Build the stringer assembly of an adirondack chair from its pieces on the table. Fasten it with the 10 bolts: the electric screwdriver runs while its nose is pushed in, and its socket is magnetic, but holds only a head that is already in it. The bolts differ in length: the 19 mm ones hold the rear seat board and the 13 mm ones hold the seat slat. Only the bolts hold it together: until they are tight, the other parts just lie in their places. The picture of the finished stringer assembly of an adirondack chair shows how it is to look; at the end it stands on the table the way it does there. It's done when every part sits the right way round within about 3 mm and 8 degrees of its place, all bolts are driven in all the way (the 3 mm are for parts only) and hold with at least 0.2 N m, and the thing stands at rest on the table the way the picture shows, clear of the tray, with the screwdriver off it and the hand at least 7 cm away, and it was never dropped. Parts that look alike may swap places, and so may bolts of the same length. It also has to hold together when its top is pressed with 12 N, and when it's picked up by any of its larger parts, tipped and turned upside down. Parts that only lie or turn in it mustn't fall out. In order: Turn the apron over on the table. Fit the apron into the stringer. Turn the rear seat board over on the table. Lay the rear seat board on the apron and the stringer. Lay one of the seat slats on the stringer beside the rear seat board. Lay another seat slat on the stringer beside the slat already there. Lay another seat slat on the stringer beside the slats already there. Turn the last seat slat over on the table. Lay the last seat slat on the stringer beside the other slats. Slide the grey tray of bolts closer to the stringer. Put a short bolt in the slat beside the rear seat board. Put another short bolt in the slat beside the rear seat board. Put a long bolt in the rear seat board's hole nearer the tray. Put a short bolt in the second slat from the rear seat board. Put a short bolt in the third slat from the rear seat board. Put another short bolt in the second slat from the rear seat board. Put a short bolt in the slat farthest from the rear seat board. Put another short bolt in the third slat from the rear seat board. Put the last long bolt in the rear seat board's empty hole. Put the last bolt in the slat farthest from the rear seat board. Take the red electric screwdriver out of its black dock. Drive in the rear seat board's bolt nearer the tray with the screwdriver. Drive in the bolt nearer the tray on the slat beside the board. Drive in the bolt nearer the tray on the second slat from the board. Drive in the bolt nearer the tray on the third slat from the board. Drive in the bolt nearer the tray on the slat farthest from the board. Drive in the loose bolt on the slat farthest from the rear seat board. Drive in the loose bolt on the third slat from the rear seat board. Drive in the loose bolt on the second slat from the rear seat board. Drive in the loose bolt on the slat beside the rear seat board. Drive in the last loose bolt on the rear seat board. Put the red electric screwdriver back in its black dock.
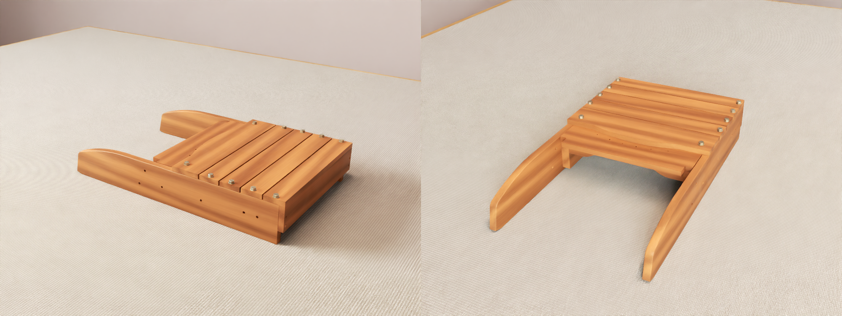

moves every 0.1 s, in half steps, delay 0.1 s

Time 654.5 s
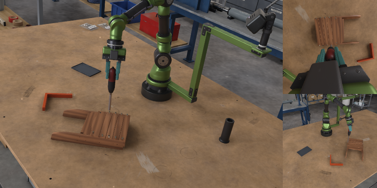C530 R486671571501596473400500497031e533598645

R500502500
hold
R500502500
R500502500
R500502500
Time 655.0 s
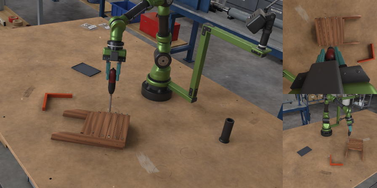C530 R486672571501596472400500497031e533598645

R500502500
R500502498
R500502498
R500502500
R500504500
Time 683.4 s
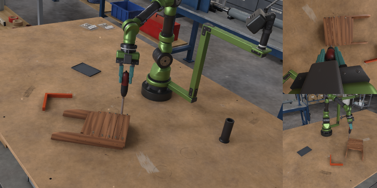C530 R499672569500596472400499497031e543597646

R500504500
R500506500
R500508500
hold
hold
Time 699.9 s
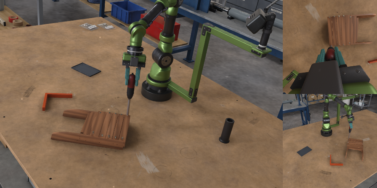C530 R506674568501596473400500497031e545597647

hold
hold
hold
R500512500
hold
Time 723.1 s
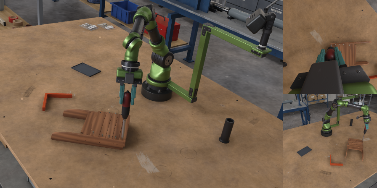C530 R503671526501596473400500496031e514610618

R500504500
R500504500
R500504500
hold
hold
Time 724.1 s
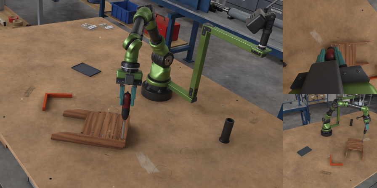C530 R503672526501596472400500496031e514610619

R500508500
R500508500
hold
hold
hold
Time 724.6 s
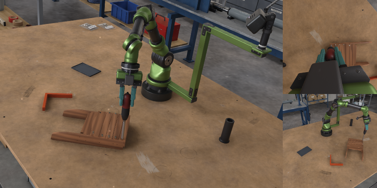C530 R503673526501596472400500496031e514611618

hold
hold
R500506500
R500508500
R500510500
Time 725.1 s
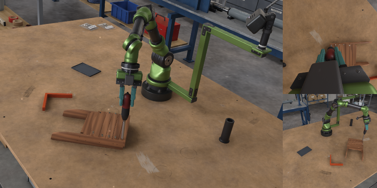C530 R503673526501596473400500496031e514611618

R500512500
R500512500
R500512500
R500512500
R500512500
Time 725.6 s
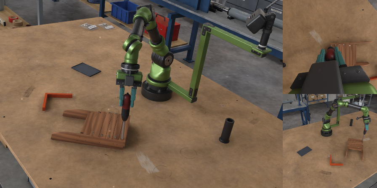C530 R503674526501596473400500496031e514611618

R500512500
hold
R500512500
hold
R500514500
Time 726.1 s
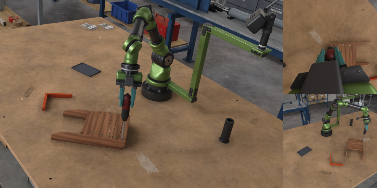C530 R503674526501596473400500496031e514611618

R500514498
hold
hold
hold
hold
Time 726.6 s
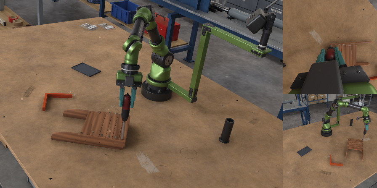C530 R503674526501596473400500496031e514611618

hold
R500512500
hold
R500512500
hold
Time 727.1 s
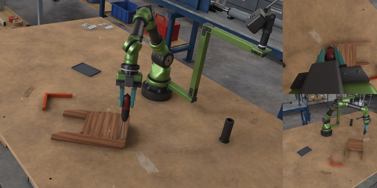C530 R503674526501596473400500496031e514611618

R500512500
hold
hold
hold
R500512500
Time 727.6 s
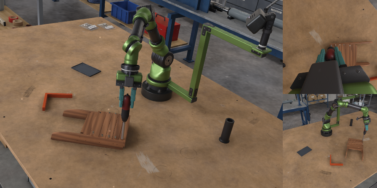C530 R503674526501596473400500496031e514611618

hold
R500512500
R500514500
hold
hold
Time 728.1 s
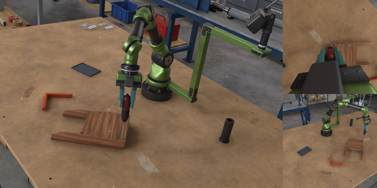C530 R503675526501596473400500496031e514611618

hold
hold
hold
hold
hold
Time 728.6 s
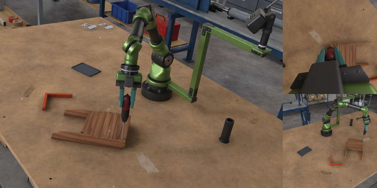C530 R503675526501596473400500496031e514611618

hold
hold
hold
hold
hold
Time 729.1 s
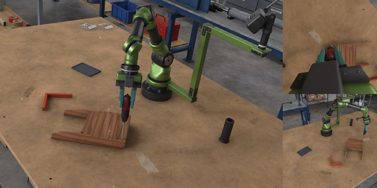C530 R503675526501596473400500496031e514611618

hold
hold
hold
hold
hold
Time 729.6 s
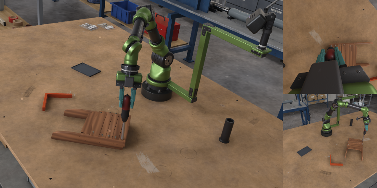C530 R503675526501596473400500496031e514611618

hold
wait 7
R498510500500500498500
R496504501501500496500
R482502501500500486500
R464506500502500474500
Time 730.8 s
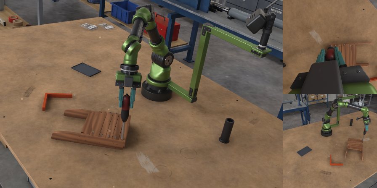C530 R502674526503596472400502496031e512612618

R451510500503500466500
R447512500504500464500
R447514500504500464500
R452518498504502464500
R464514498502502474500
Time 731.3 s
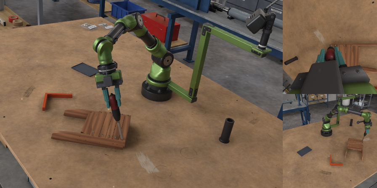C530 R487676525536589474407537497031e497626612

R482508499502500486500
R492500499
R496490499500500498500
R498482500500500502500
R502478500499500506500
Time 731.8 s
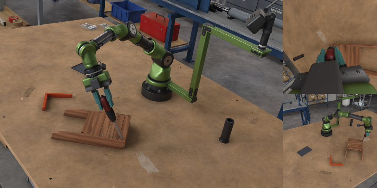C530 R485676525541587475409542497031e495630609

R512480502500500512500
R523482508501500520500e521460524
R533484511500500526500
R538484514499500530500
R544486515499500532500
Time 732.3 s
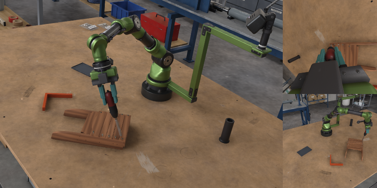C530 R491671527522594474403522497031e503619616

R544488515499500532500
R538494514498498526500
R531500511499498520500
R519502507500500512500
hold
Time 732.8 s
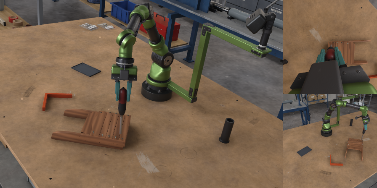C530 R501670530501596473400500496031e514609622

R500498500
hold
hold
hold
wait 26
R494498497
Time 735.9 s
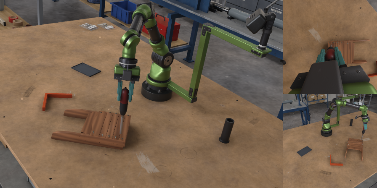C530 R500670530501596473400500496031e514609622

R487498492
R486500488
R486500488
R486502488
R486502488
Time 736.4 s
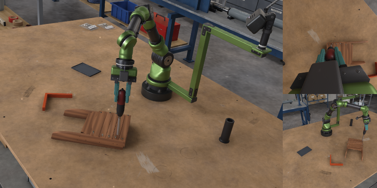C530 R497671527501596473400500496031e512611619

R491502492
R494502499
hold
R500500500
R502500498
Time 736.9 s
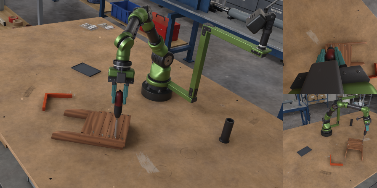C530 R496671526501596473400500496031e511612618

R502502500
R500502502
R500502502
R502502500
R504502501
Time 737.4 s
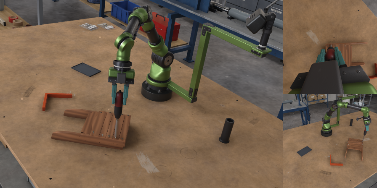C530 R496672526501596473400500496031e511612618

R504504501
R502508500
hold
R500510500
hold
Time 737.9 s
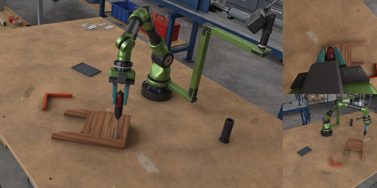C530 R496672526500596473400499496031e511612618

R502510500
hold
hold
hold
hold
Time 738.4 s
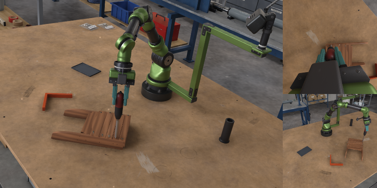C530 R496673526500596473400499496031e511612618

hold
R500508500
hold
R500510500
R500512500
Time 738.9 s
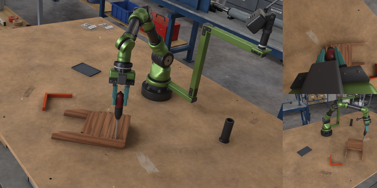C530 R496673526501596473400500496031e511612618

R498514500
R500514500
R500514498
hold
hold
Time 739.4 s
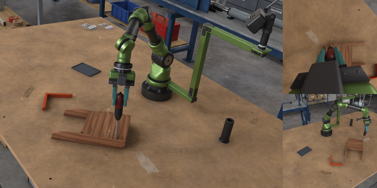C530 R496674526500596473400499496031e511613618

R498514500
R500514502
hold
R500514500
hold
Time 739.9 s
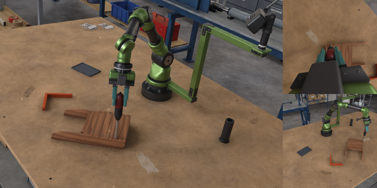C530 R496674526501596473400500496031e511612618

R498514500
hold
hold
hold
hold
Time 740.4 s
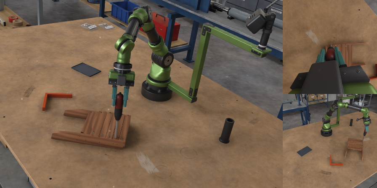C530 R496674526501596473400500496031e511612618

hold
R500514500
hold
hold
R500514502
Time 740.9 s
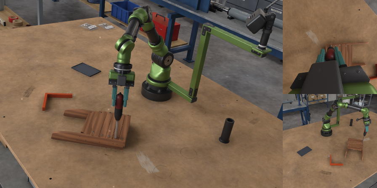C530 R496674526501596473400500496031e511612618

hold
hold
hold
hold
hold
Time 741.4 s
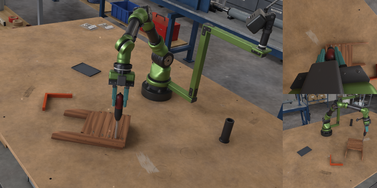C530 R496674526501596473400500496031e511612618

hold
hold
R500512500
hold
hold
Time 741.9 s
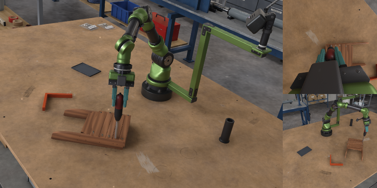C530 R496675526501596473400500496031e511612618

hold
R500512500
hold
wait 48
R498508500
R496502499501500496500
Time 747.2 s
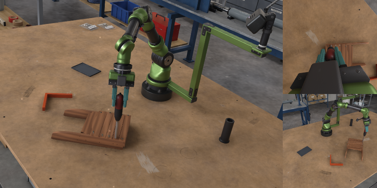C530 R496674526501596473400500496031e511612618

R482500499500500488500
R466504499502500476500
R454508499501500468500
R451514500502500464500
R450516498502500464500
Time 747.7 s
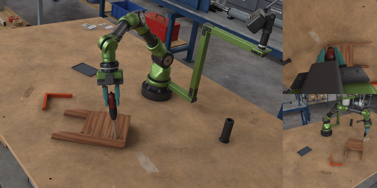C530 R487675526522594474403522496031e500621614

R450522496502502464500
R460520498502502472500
R476512498501500484500
R490504498501500494500
R496496499500500498500
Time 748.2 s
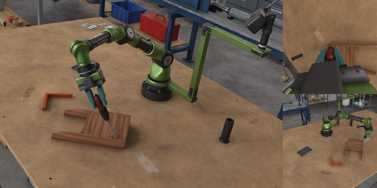C530 R478677526542587474410543497031e493635607

R498488500500500502500
R500478500499500506500
R508476503500500512500
R519478507501500518500
R531480511500500524500
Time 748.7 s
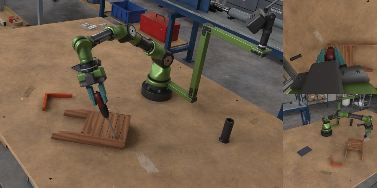C530 R481672527532591475405532497031e496629610

R541480511500500528500
R544480513499500530500
R546482517499500532500
R540488517497500530500
R530498513499500522500
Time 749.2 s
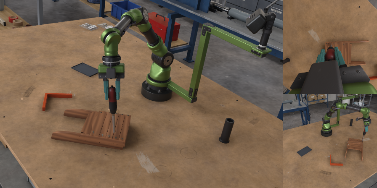C530 R492669530505596473400504497031e509612620

R519504509500500512500
hold
R502498500
hold
hold
R500500500500500502500
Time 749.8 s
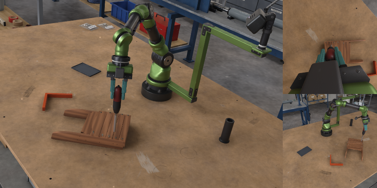C530 R494669531501596473400500497031e512610622

hold
R500498500
hold
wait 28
R492502497
R487506492
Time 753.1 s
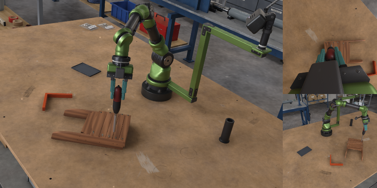C530 R493670530500596473400500497031e512610622

R485506490
R485502490
R485500490
R486500488
R491502492
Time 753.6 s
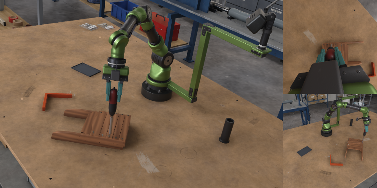C530 R489671527500596473400500497031e510613618

R496502497e490506498
R500502500
R500502500
hold
R500502500
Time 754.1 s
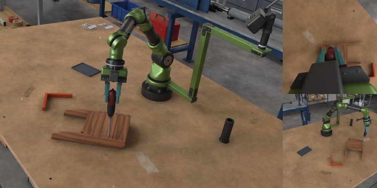C530 R489672527500596473400500497031e508614618

R500504500
R502504500
hold
R502506498
R500508498
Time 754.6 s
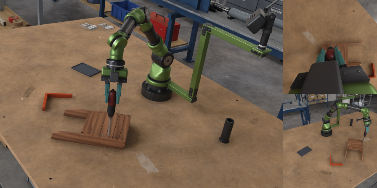C530 R489672527500596473400499497031e508614618

R500510498
R500510500
R500510500
R500510500
R500512500
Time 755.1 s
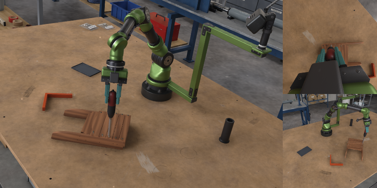C530 R489673527501596473400500497031e508614618

hold
hold
hold
hold
hold
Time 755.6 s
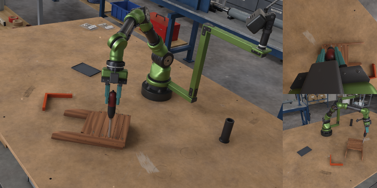C530 R489673527501596473400500497031e508614618

R498508500
hold
R498510502
R498512500
R498512500
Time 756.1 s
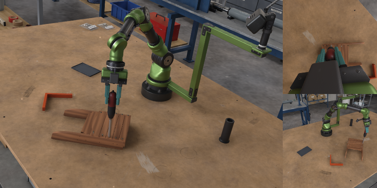C530 R489673527501596473400500497031e508614618

R500512500
R500512500
R498512500
R498512500
R498512500
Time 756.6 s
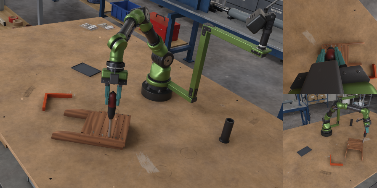C530 R489674527501596473400500497031e508614618

hold
R500512500
hold
hold
R498512500
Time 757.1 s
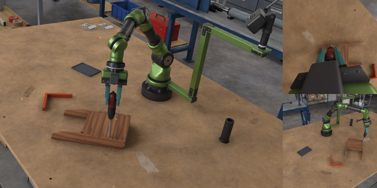C530 R489674527501596473400500497031e508614618

hold
hold
R500512500
hold
R498512500
